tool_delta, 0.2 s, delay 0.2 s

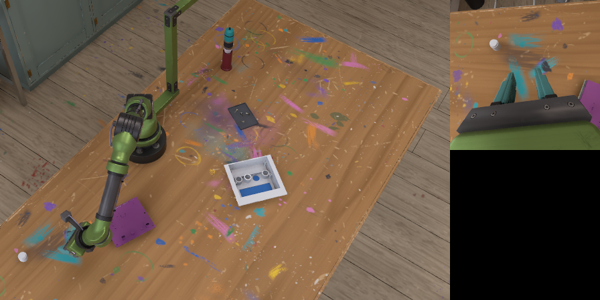R -392 1590 773, -58 78 25, 39 0 92, 41. Camera 1657, 5 81 59, 100 -6 0

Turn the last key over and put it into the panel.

R558449552496508506500
